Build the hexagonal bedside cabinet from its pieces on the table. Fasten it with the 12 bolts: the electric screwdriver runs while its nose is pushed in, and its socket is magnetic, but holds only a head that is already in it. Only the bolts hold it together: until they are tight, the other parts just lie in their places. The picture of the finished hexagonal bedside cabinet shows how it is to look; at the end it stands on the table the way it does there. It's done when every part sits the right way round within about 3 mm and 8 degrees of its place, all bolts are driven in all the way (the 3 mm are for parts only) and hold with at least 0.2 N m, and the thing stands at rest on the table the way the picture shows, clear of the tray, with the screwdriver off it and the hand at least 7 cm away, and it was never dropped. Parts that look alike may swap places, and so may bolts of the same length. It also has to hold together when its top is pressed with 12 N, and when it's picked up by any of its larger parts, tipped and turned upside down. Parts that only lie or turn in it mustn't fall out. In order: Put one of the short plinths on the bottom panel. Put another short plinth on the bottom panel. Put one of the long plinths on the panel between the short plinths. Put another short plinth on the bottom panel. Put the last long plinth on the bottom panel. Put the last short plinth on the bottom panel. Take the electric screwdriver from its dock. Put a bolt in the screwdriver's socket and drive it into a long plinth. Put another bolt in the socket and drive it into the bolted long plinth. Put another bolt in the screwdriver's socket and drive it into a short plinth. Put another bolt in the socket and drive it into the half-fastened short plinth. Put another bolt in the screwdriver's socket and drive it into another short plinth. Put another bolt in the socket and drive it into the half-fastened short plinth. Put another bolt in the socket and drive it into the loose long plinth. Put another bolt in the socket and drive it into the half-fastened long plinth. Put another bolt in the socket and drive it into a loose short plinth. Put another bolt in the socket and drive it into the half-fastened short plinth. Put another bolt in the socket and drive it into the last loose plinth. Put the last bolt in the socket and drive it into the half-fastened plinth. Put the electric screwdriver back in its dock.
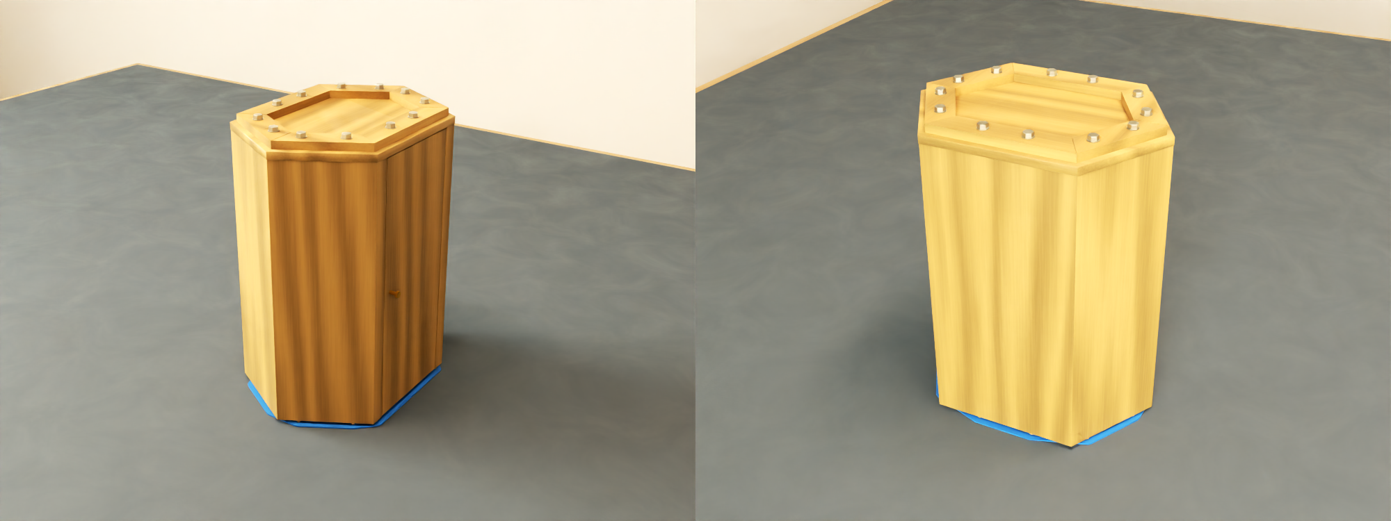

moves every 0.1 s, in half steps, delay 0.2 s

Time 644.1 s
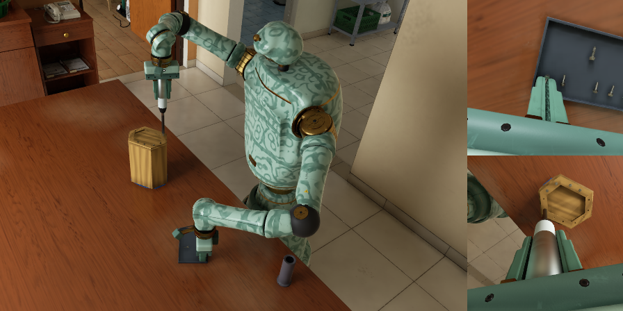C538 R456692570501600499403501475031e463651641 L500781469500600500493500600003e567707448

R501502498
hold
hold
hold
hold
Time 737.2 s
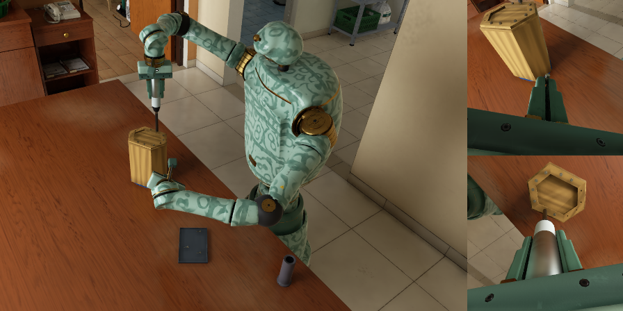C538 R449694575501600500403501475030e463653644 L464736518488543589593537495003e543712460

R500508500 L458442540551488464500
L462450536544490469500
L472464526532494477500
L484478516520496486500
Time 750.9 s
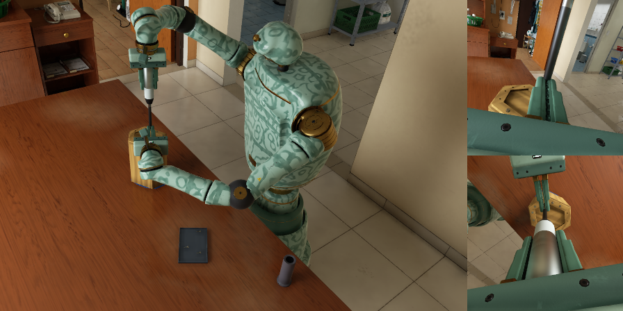C538 R447675556500600500403500475030e468640622 L447715556484500599599499516003e526720484

hold
L504500493
L504500480
L508502457
L514504431499500502500
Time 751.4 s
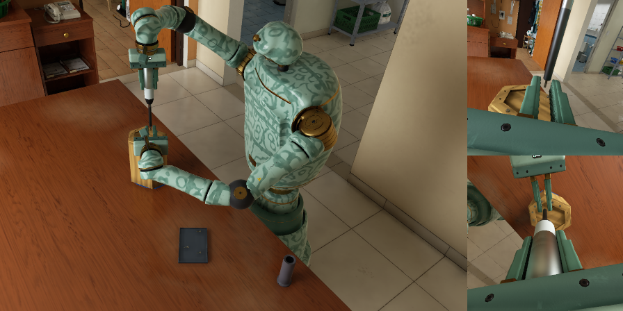C538 R447675556500600500403500475030e468640622 L447715556484500599599499516015e526720484

R500498503 L521512416491502508497
R496500507 L528520417479504516509
R486502517 L531534426465506526497
R477504528 L534546437453510534500
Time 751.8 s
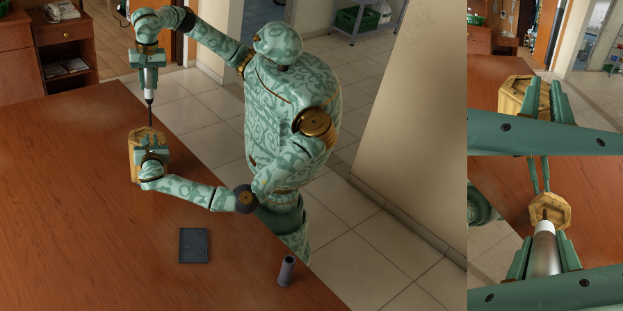C538 R447675556500600500403500475030e468640622 L450716543484503599599502516013e530719477

R470506535 L536552444446514536500
R468508541 L538550443446516536500
R468508541 L538552440446520536500
R465510538 L538556440448524534500
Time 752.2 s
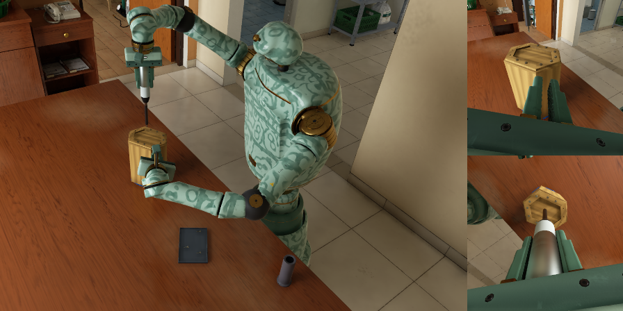C538 R442676561500600500403500475030e467641626 L456726529486529595596527506010e536713467

R463510537 L536554442447526531500
R462510539 L536550439448528527500
R469510534 L537546437448532524500
R480514527 L539544439449536523500
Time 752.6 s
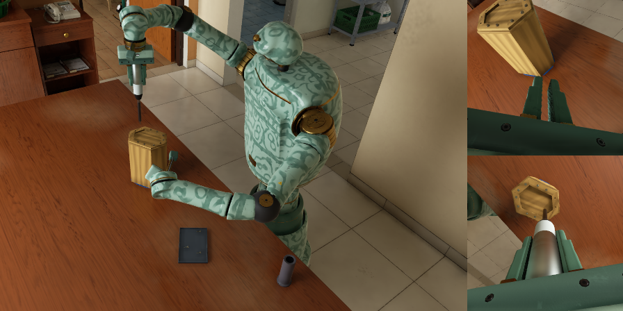C538 R434679569501600500403501475030e466643631 L464737516488560579585547477010e542707459

R490516515 L536546439449538520497
R498520506 L534548435449540517500
R503516500 L536550433450542513506
L540548437453544510500
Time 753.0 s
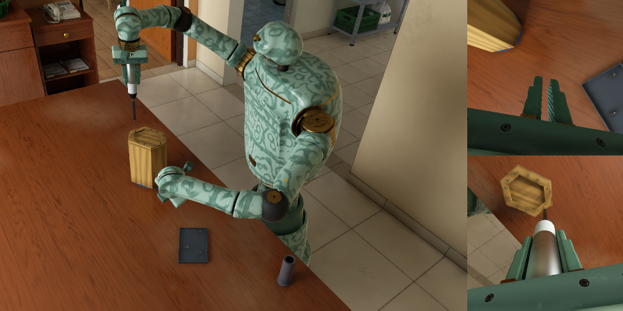C538 R429683575500600500403500475030e465645635 L471747502493583555566545440003e546700454

R503498500 L540546437454544505500
L537544437455542504500
L529546444459536502500
L522548458469528500500
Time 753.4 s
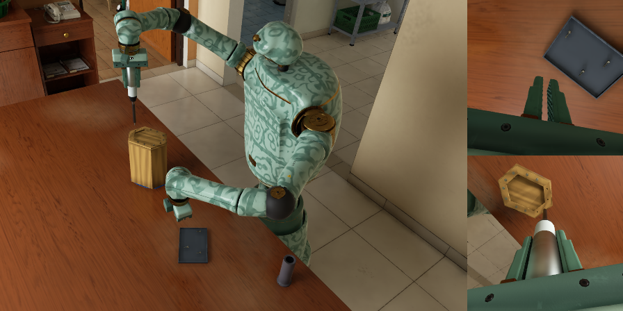C538 R429685575500600500403500475030e464647636 L479758488498597524539523411009e548695452

L512550476480518499500
L506552490490510499500
L504544498
L502530501
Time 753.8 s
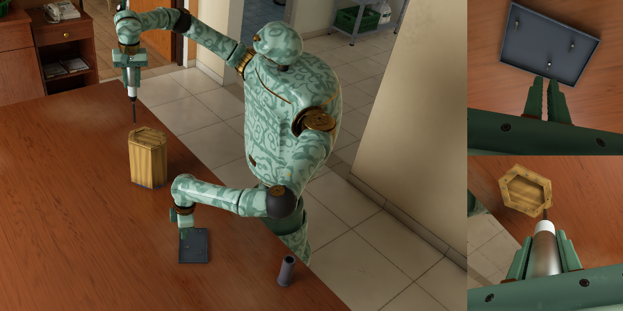C538 R429685575500600500403500475030e464647636 L484768479500600502519502402009e548694452

L502514501
hold
hold
hold
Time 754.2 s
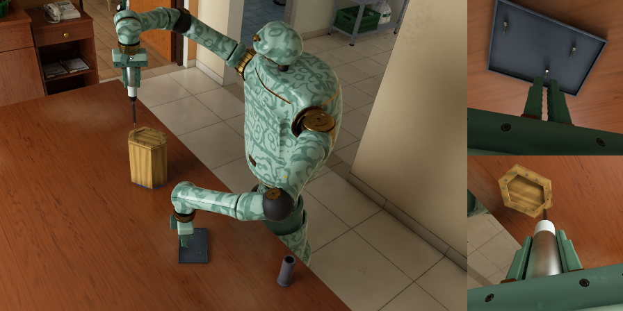C538 R429685575500600500403500475030e464647636 L484775479500600500517500401009e548698453

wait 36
R502498501 L500500500
R503506500 L500508500
R504514495 L500516500
R501518496 L500518500
R500514497 L501516498
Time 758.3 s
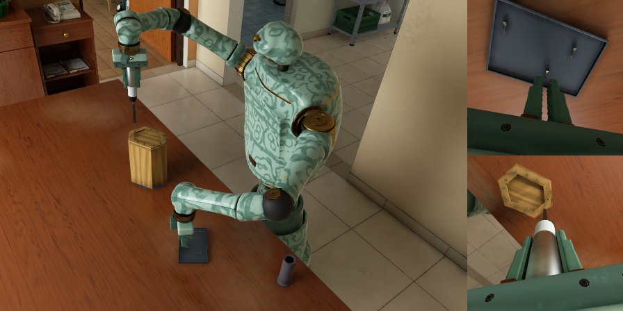C538 R429686575500600500403500475030e464647636 L484776479500600500517500401009e547698453

R500510500 L503512500
R500508503 L502508501
R500506503 L500508500
R500506503 L500508500
